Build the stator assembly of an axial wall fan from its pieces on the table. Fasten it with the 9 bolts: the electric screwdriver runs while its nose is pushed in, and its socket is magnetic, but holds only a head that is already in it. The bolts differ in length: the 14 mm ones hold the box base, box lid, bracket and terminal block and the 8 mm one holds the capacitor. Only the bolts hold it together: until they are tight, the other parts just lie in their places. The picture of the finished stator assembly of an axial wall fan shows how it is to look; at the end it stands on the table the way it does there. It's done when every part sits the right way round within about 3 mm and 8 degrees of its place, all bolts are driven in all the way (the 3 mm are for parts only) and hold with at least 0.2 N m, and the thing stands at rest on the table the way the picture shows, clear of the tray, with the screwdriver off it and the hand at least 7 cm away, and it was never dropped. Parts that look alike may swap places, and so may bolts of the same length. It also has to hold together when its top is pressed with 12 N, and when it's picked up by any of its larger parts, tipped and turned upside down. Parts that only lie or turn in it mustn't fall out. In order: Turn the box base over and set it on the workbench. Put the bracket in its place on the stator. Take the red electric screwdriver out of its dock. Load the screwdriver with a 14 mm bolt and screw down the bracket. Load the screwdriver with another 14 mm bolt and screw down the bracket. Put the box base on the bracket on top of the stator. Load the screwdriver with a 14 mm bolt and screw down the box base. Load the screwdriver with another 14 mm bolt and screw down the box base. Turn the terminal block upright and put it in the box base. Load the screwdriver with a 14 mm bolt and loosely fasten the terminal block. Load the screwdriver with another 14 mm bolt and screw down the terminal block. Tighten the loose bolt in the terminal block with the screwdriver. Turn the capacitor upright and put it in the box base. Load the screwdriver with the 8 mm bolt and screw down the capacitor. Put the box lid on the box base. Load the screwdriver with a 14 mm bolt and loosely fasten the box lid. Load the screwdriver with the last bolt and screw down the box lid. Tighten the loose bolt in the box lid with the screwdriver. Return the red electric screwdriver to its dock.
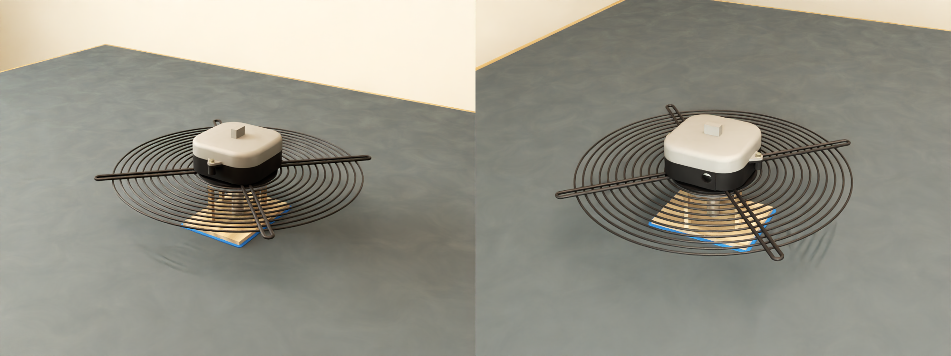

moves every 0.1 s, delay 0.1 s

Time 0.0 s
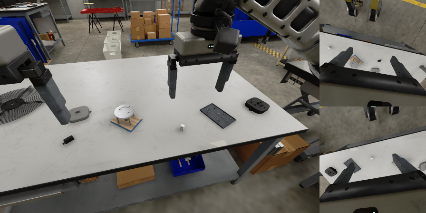C541 R522548317501600500402501479110e586525309 L448539284500600500402500479110e385505255 E488542

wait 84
R500504500 L500504500
R500512500e500512500 L500512500e500512500
R500519500e500520500 L500518500e500520500
R500520500e499521500 L500519500e501521500
R500514500 L500515500
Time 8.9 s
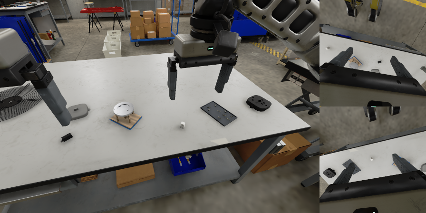C541 R522549317501600500402501479110e587524309 L448540284500600500402500479110e385504255 E488542

R500507500 L500508500
hold
hold
hold
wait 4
L500500502501500499500
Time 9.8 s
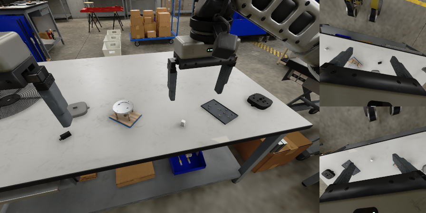C541 R522549317501600500402501479110e587525309 L448541284500600500402500479110e385506255 E488542

L501501505503499498500
L503503510505498497500
L504503514507497495500
L504503518508497493500
L504503523511497492500
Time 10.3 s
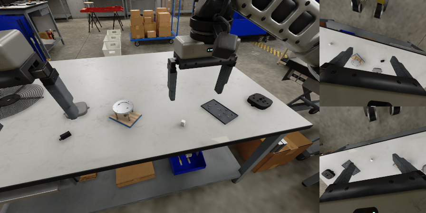C541 R522549317501600500402501479110e587525309 L449542289506599508403508476110e384507254 E488542

L504502528513496491500
L503500531515495490500
L501497534518495490500
L499495537520496490500
L496491539522496490500
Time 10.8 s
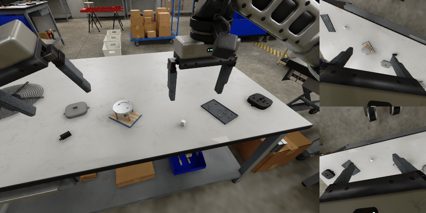C541 R522549317501600500402501479110e587525309 L450542305521591536409532474110e380513251 E488542

L493487540525496490500e491519486
L490482539527496491500
L486478536528497492500
L483473532530498494500
L482470527531500497500
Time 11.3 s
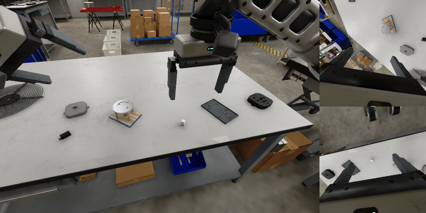C541 R522549317501600500402501479110e587525309 L445532326531559574417555490110e375521243 E488542

L482466520532501501500
L485463513534503504500
L492460504535507508500
L501456496536510513500
L510455489536513517500
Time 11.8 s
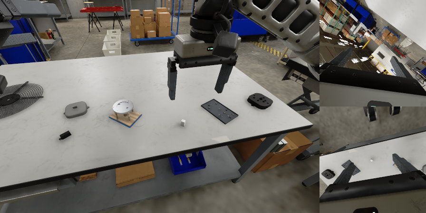C541 R522549317501600500402501479110e587525309 L438513333536508593415543530110e372528232 E488542

L520457481537515521500
L527463474537516525500
L532472468536517527500
L533483463536518529500e500496499
L533496460535519531500
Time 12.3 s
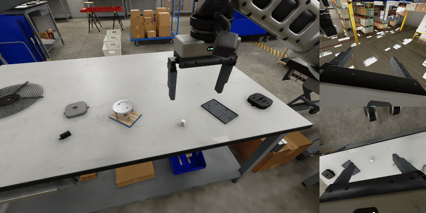C541 R522549317501600500402501479110e587525309 L451493320567473569426473561110e371528228 E488542

L531509460533519533500
L527520461532519534500e501498504
Re501498500 L521530464530518535500
L512538469527518536500e501497506
L504544473525518536500
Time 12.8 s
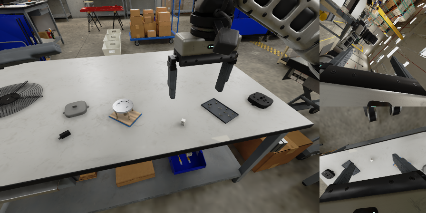C541 R522549317501600500402501479110e586526309 L465502300596497528486409540110e372526228 E488542

L494550480521517536500
L485548484519517535500
L476547488516516535500
L469544493514514534500
L464540496511513533500
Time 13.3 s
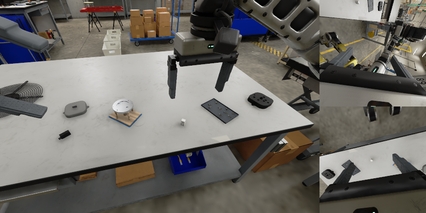C541 R522548317501600500402501479110e586525309 L458527290584553508553415498110e372524231 E488542

L460534498508511531500
L458528499506509530500
L457522499504508528500
L458516499502507526500
L460511499501506523500
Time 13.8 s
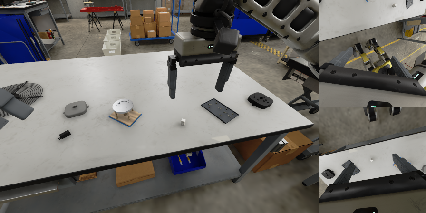C541 R522548317501600500402501479110e586525309 L435543290545589504587457476110e372522232 E488542

L463507499500504521500
L467504498499503519500
L471501498498502516500
L475499498498502513500
L479499498499501511500
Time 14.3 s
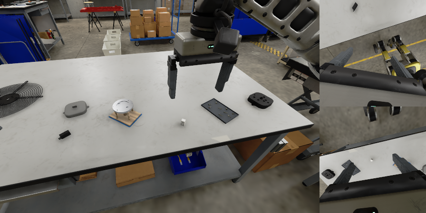C541 R522548317501600500402501479110e586525309 L417546289512599501595489470110e373520234 E488542

L484499498499501509500
L489499498499500506500
L495499499499500503500
L498499500
hold
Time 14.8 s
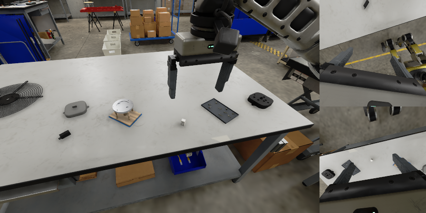C541 R522548317501600500402501479110e586525309 L411545288500600499595500469110e373519234 E488542

hold
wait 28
R501500500 L500500501 B499500496
R504500499500501500500 L503500504500501500500 B495500485
R511500497500503500500 L509500510500503500500 B490500470
R519500495500505500500 L514500515500505501500 B485501456
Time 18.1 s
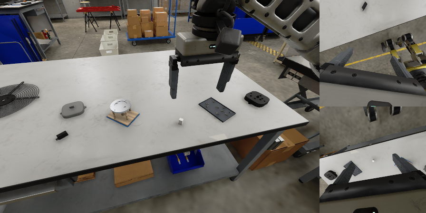C541 R524548317501600500402501480110e586525310 L412545289501600499595499468110e373519234 E488542

R522500495500506500500 L516500517500506501500 B481501445
R519500495500506500500 L515500516501506500500 B478501436
R516499495500505500500 L514500514501505500500 B476501430
R513499496500503500500 L511500511500504500500 B475502427
R508500497500502500500 L506500506 B476502428
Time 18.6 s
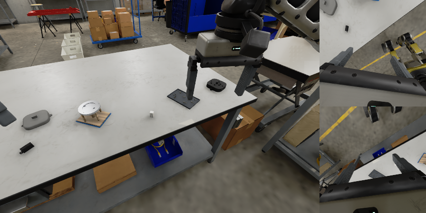C541 R533548315501600500401501490110e593525308 L419545298500600500591500459110e375517243 E488542

B477502432
R497500501 L498500498 B480501439
R492500503500498500500 L494500494501498500500 B483501449
R487500504500496500500 L489500490500496500500 B487500461
R483500504500495500500 L485500486500495500500 B492500475
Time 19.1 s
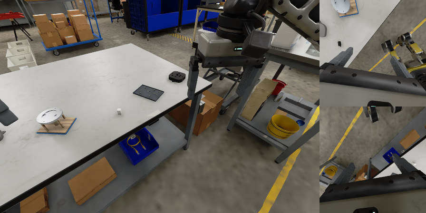C541 R533548315500600500401500489110e595526305 L418545297500600500591500459110e376517245 E488542

R480500505500494500500 L484500483500494500500 B498500489
R479500506500494500500 L484501483500494500500 B508500496
R484500504500496499500 L488501488500496499500 B521500493
R495501503 L496501497 B535500486
R504501502500501500500 L503501505499501500500 B547499480
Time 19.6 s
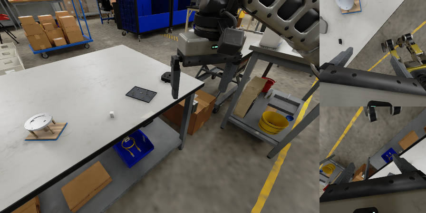C541 R524548317501600500402501480110e588525308 L412545290500600501595500468110e374520234 E488542

R507501500500502501500 L505500508499502500500 B556499476
R506501499499502501500 L505500507500502500500 B560498475
R503500499 L503501504 B559499475
L501500501 B553499478
R499500500 L499499498 B544499481
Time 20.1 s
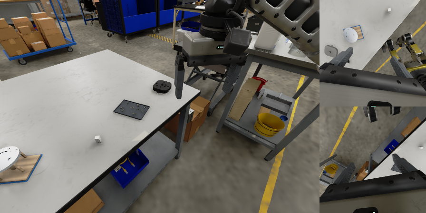C541 R526548316500600499401500483110e590525305 L413545292500600500594500465110e375519234 E488542

R497500500 L498499496500499500500 B533499486
R495499500501498500500 L497499494 B518500492
R492499501501497500500 L494500491500498500500 B506500501
R489499500500497500500 L492499486500496500500 B500500513
R485500502500496500500 L489499484500495500500 B501500528
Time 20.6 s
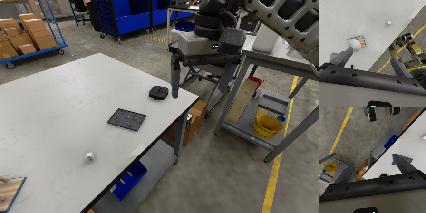C541 R523548317500600500402500480110e588525308 L411545289500600500595500468110e373520237 E488542

R480500504500494500500 L486500482500494500500 B504500543
R477500504500493500500 L485501480500494500500 B506500555
R479500503500494500500 L487501480500494500500 B506500564
R483500501501495500500 L489500483500495500500 B507501569
R488500500501497500500 L492499488500497500500 B507501571
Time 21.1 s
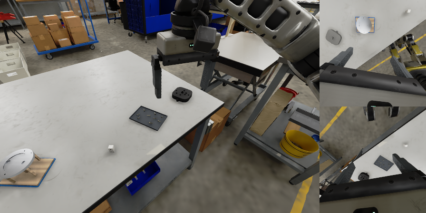C541 R513548319500600499405500470110e581525310 L405545279500600500598500478110e372522228 E488542

R493500501500498500500 L496500494500498500500 B507500569
R500500501 L500500499 B506500563
R506500500500501500500 L504500505500502500500 B505500553
R511500499500504500500 L507500511499504500500 B503500540
R516500498500505500500 L510500516499505501500 B502500526
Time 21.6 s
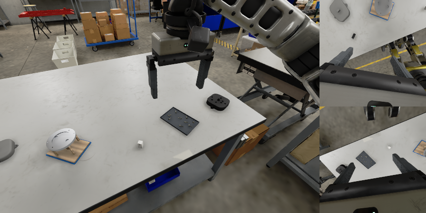C541 R512548319501600500405501469110e577524312 L404545278501600500598499479110e371523224 E488542

R521500497500506500500 L513500519500506501500
R521500497500506500500e521499492 L514500520500506500500e504492521
R517500497500505500500 L512500517500505500500
R511500498500503500500 L507499510
R504500499 L502500504
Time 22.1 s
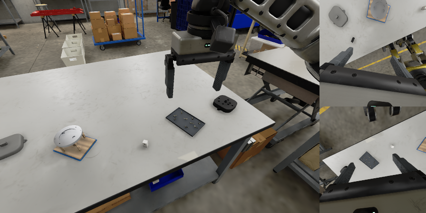C541 R521548317501600500402501478110e585524310 L410545287500600499595500470110e373519233 E488542

hold
R500500500
L501500500
hold
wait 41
R501501501500502500500
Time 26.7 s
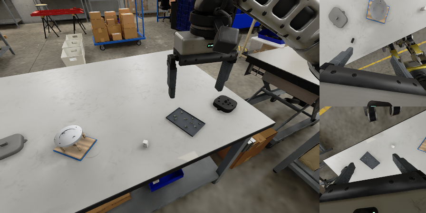C541 R522548317501600500402501479110e586524309 L411545288500600500595500470110e373519234 E488542

R505503505500506500500e507495496
R510506512500513500500e514490492
R518510519500524500500e521487487
R525515525500533500500e525485483
R531517530500539500500e525489482
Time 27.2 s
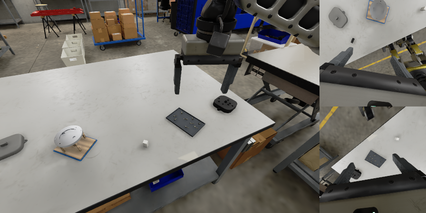C541 R528551324501600499400501506110e592521306 L411545288500600500595500470110e373519234 E488542

R533518533500541500500
R531519534501541500500
R530519534501540500500
R530519533500540500500
R530519533500541500500e505504497
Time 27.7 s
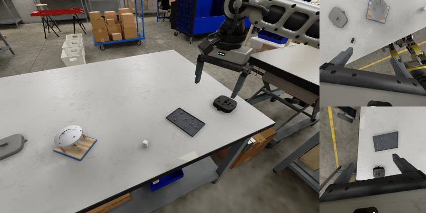C541 R545561341500600499432501573110e601521300 L411545288500600500595500470110e373519234 E488542

R530520533501541500500 Le500500500
R531520533501540500500
R532521534500540499500
R532520535500540499500
R530520534501541500500e491503507
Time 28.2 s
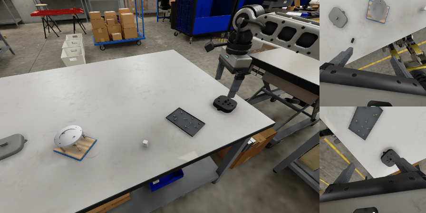C541 R562572359501600499503501600110e601525300 L411545288500600500595500470110e373519234 E488542

R530519534501541500500
R530517534501540500500
R528520532501537499500
R521526525501529499500
R513531517500519500500
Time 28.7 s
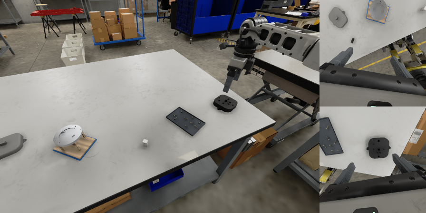C541 R578582377501600499569500572110e593527306 L411544288500600500595500470110e373519234 E488542

R505529508500509500500
R500523501
R499512499501499500500
hold
hold
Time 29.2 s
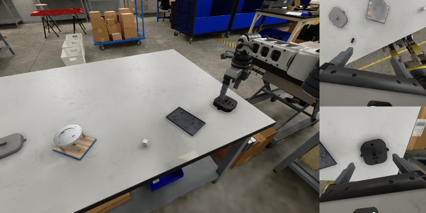C541 R581594379500600499577500564110e588533308 L411544288500600500595500470110e373519234 E488542

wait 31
R500501500
R501510501
R503522502501500500500
R504529503
R504528503
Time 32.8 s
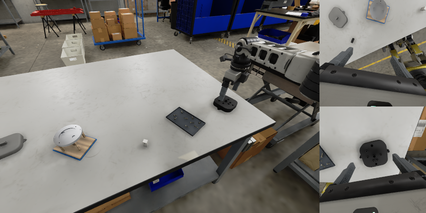C541 R581598380500600500577500564110e588535308 L411544288500600500595500470110e373519234 E488542

R503522502
R501516501
R501509500
R500503500
hold
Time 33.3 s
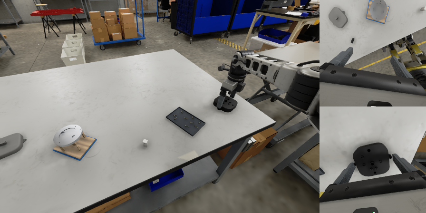C541 R582609381500600500577500564110e584540310 L411544288500600500595500470110e373519234 E488542

R500500500500500500470
hold
hold
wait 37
L501500500
R500494500 L507503502501498495500
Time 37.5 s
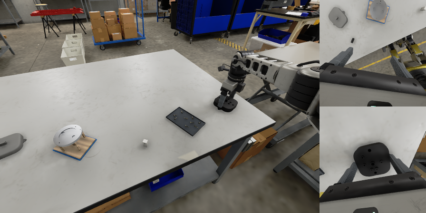C541 R582609381500600500577500564093e584540310 L411544288500600500595500470110e373519234 E488542

R500486500 L515506505502496489500
R499473500 L528511508503494480500
R498462499 L540515512504491471500e496510487
R495458495499499503500 L549517514504489465500
R489461490499496506500 L554518514503489462500
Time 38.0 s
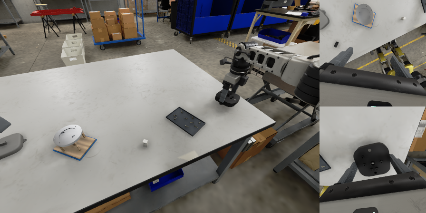C541 R582599381500600500577500564093e587535309 L422549291528596505594474478110e372522231 E488542

R478472483498493510500 L555518515501489460500
R468480476498490514500 L553516515500490459500
R460486471498488518500 L550515515499492459500
R457488467498487520500 L547514515498493460500
R455490466499486521500 L544513514497494461500
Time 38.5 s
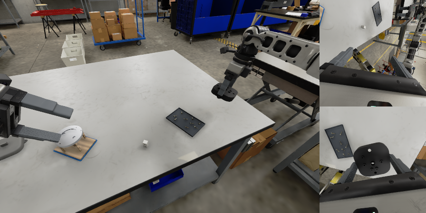C541 R569585370480598497565516574093e598531302 L451558299583554515555417493110e371533227 E488542

R454492465500487522500 L541511513497496464500e508535520
R455493466501487522500 L530508510498497472500
R457492468502488522500 L519505506498498482500
R456490469503488522500 L509502503499499491500
R455489468504489522500 L503501501
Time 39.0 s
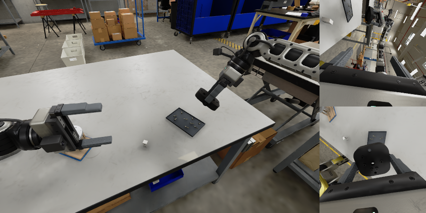C541 R545580352446583489535534587093e607536294 L469563305598502520502400500110e375549235 E488542

R455489467505490522500
R456490467506490523500
R458490468506491523500
R458490468507492523500
R457490468507493523500
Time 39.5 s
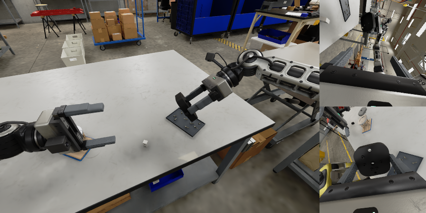C541 R521574335420557483503533594093e611542288 L470563305598500521500400500110e376550236 E488542

R457489468508494523500
R458487469508495523500
R460486470508496523500
R463488470508497522500
R467491471508499520500
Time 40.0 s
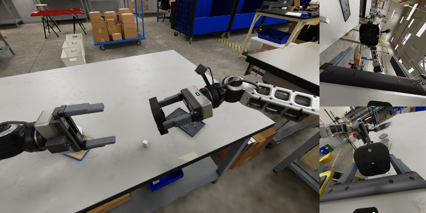C541 R498568318405522479482515597093e609553287 L470563305598500521500400500110e376550236 E488542

R475493478506499515500
R484494486504500510500e492515500
R493497494502500505500
R498499498
hold
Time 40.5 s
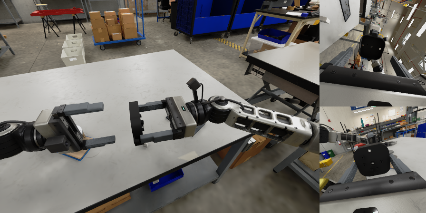C541 R487563307402500479479500598093e604563286 L470563305598500521500400500110e376550236 E488542

hold
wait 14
L504500500
L512501501
L521501502
L530500502500499499500
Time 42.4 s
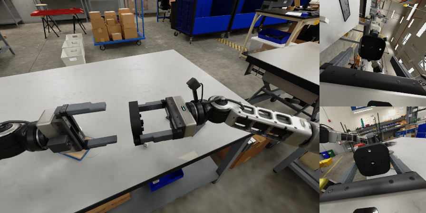C541 R487563307402500479479500598093e604563286 L472563306598500521500400500110e376550237 E488542

L531500502
L525501502500499500500
L518501502
L514501501
L509500501
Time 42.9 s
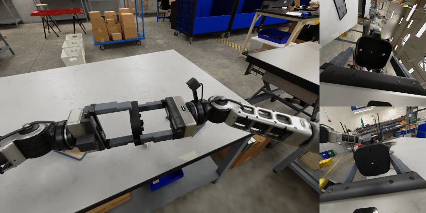C541 R487563307402500479479500598093e604563286 L486563307598499522499400500110e380555245 E488542

hold
hold
L500500500500500500474
L500500500
hold
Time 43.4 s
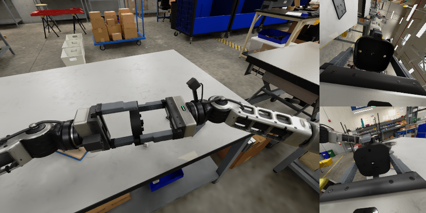C541 R487563307402500479479500598093e604563286 L488563307598499522499400500099e381556247 E488542

hold
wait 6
R500501500500500500517
hold
R500500500
hold
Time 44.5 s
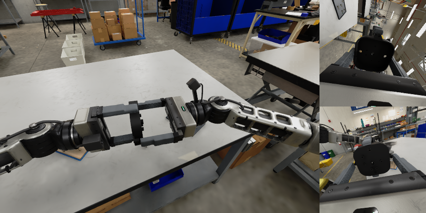C541 R487564307402500479479501598110e604563286 L488563307598499522499400500094e381556247 E488542

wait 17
R504500501 L493500498500500501500
R509500502 L482500495501500503500
R521499505 L481502494505500510500
R533499507500500499500 L487504496509501520500
R541498509498500493500 L492505498512504527500e492453509
